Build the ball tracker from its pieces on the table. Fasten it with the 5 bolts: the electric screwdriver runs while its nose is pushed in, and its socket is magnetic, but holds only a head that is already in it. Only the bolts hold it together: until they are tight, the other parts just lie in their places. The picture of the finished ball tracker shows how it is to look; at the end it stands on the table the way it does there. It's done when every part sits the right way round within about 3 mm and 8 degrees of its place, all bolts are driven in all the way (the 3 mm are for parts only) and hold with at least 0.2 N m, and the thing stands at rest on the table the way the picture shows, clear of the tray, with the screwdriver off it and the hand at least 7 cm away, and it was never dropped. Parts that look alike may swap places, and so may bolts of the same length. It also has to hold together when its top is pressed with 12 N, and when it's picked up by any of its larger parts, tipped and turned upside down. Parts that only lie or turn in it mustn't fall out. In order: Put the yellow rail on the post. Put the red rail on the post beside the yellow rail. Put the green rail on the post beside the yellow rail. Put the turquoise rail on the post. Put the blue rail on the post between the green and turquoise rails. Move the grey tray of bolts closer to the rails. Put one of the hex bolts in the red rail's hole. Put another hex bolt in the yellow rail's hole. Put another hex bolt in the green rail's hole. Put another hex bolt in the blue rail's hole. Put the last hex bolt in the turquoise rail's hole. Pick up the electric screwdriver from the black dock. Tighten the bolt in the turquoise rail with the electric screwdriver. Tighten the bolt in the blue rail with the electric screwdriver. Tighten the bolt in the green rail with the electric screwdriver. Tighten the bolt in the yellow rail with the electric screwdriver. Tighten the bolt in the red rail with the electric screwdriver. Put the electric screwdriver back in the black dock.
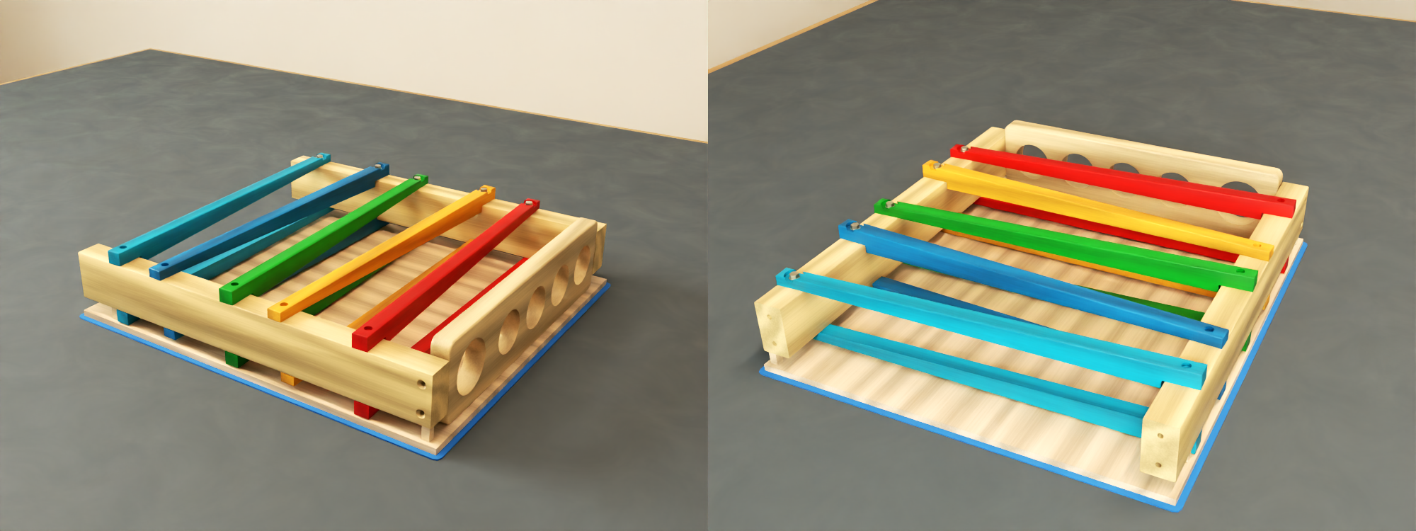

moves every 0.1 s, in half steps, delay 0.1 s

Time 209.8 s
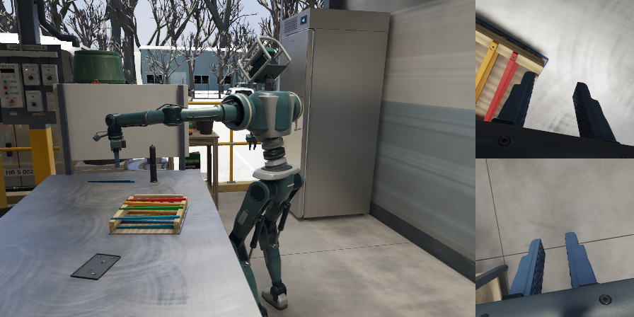C513 R531630895492591542597498524024e586544831 L354606662499600502469498595042e429541633

B550476424
B547478427
B543480434
B537483443
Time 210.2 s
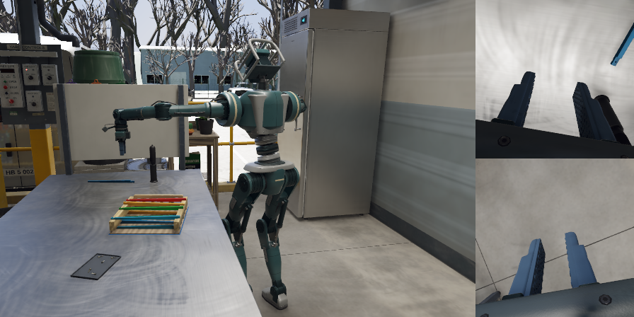C513 R565631915501591542600498503024e605544840 L342606726499600502491498600042e408541682

B530486455
B521490467
B512495482
hold
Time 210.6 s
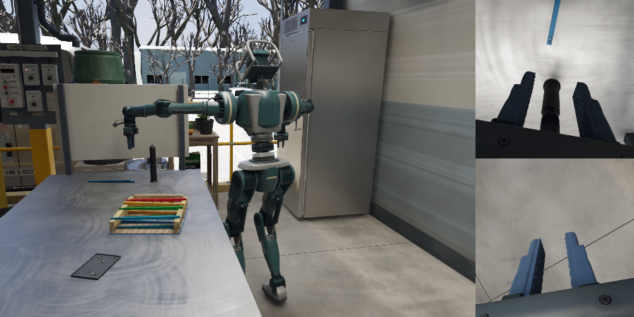C513 R586631923506591542600498491024e618544844 L342606763499600502503498600042e402541715

hold
hold
hold
hold
